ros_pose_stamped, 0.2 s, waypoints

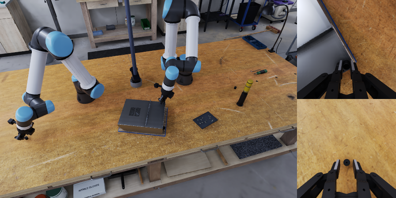R 375 -795 52, -25 -43 -87, -87 50 0, 32. L 354 129 96, -17 -12 -98, -61 79 1, 17. Camera 1235 -185 999, -71 17 -69, 25 97 -2
right_pose: {position: {x: 0.3755, y: -0.7949, z: 0.0520}, orientation: {x: 0.484, y: -0.836, z: 0.130, w: 0.223}}
right_gripper: {position: 0.0320}
left_pose: {position: {x: 0.3541, y: 0.1292, z: 0.0964}, orientation: {x: 0.323, y: -0.941, z: 0.028, w: 0.098}}
left_gripper: {position: 0.0171}

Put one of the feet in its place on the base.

right_pose: {position: {x: 0.3755, y: -0.7950, z: 0.0520}, orientation: {x: 0.484, y: -0.836, z: 0.130, w: 0.223}}
left_pose: {position: {x: 0.3541, y: 0.1292, z: 0.0944}, orientation: {x: 0.323, y: -0.941, z: 0.029, w: 0.098}}
left_gripper: {position: 0.0322}
